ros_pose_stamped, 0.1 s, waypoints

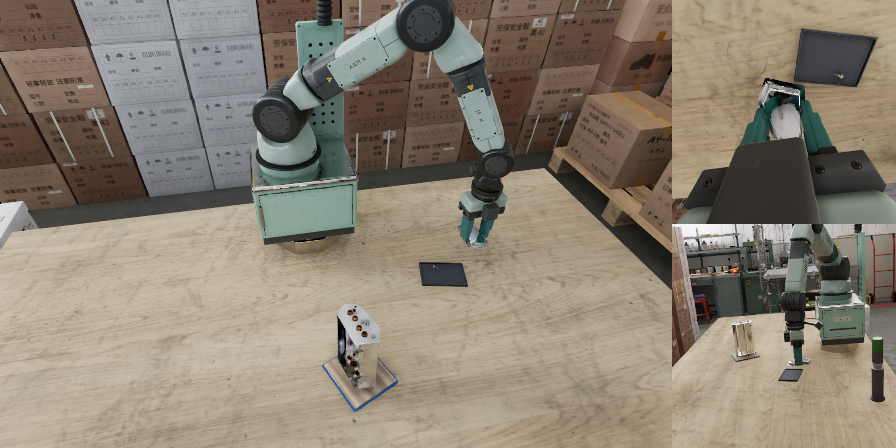R 202 406 100, 0 0 -100, 6 -100 0, 42. Camera 904 -67 800, -75 13 -65, 18 98 -1
pose: {position: {x: 0.2025, y: 0.4064, z: 0.0995}, orientation: {x: -1.000, y: -0.029, z: 0.000, w: 0.001}}
gripper: {position: 0.0417}

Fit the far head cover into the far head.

pose: {position: {x: 0.2871, y: 0.3356, z: 0.1356}, orientation: {x: -0.998, y: -0.070, z: 0.001, w: 0.000}}
gripper: {position: 0.0372}
